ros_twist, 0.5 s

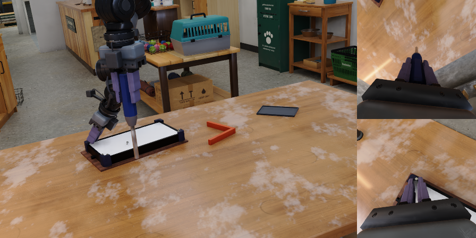R 539 -77 54, 53 -28 -80, -49 -87 -2, 12. L 400 340 306, 0 1 -100, -83 56 0, 30. Base. Camera 405 1283 583, -12 -93 -35, -98 16 -10

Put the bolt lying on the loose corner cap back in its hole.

right_twist: {linear: {x: -0.001, y: 0.002, z: 0.039}, angular: {x: 0.01, y: 0.01, z: -0.02}}
right_gripper: {position: 0.012}
left_twist: {linear: {x: 0.000, y: 0.000, z: 0.000}, angular: {x: 0.00, y: 0.00, z: 0.00}}
left_gripper: {position: 0.000}
cmd_vel: {linear: {x: 0.000, y: 0.000}, angular: {z: 0.000}}
